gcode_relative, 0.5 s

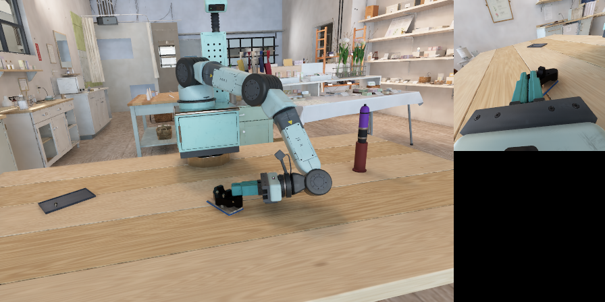R 453 19 58, -27 -96 -6, -96 27 0, 7. Camera 1149 -133 392, -94 18 -29, 20 98 -6

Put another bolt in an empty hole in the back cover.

G91 G1 X1.4 Y0.3 Z-2.0 A0.0 B0.0 C0.0 S4.5
